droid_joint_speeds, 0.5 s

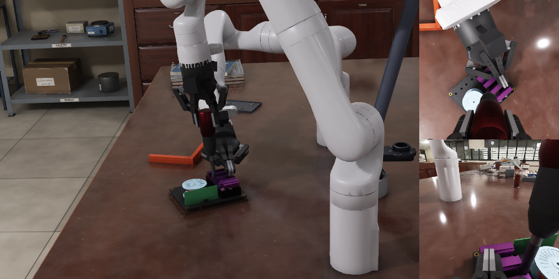R joints -36 91 -61 121 -5 16 119, 332 -9 827, -23 93 -30, 97 25 2, 0. L joints 26 28 -21 92 4 64 -122, 380 11 968, -10 -6 -99, -96 26 8, 37. Camera 175 1571 1524, 12 -92 -36, -99 -10 -7

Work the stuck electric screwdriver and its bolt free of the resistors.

[0.00, 0.00, 0.00, 0.00, 0.00, 0.00, 0.00, 1.00, 0.00, 0.00, 0.00, 0.00, 0.00, 0.00, 0.00, 0.68]
